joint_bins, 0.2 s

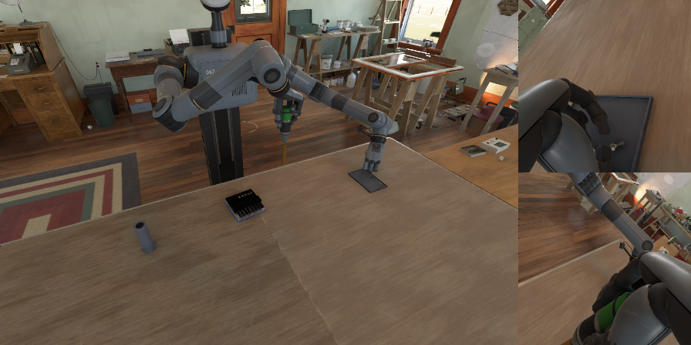R joints 73 25 -35 90 100 -94 -35, 506 82 355, -2 0 -100, -37 93 1, 26, tips 17 17 124, 24 58 125, 6 61 124, -14 43 56. L joints 5 57 1 77 88 -68 -61, 505 512 19, 0 0 -100, -71 70 0, 2, tips 17 -33 107, 25 -60 109, 6 -44 72, -13 -41 64. Torso joints 646. Base. Camera 1181 -288 722, -74 30 -60, 38 92 -2

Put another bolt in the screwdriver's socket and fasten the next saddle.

128 128 128 128 128 128 128 29 128 128 128 128 128 128 128 128 128 128 128 128 122 127 129 134 126 133 134 3 128 128 128 128 128 128 128 128 128 128 128 128 128 128 128 128
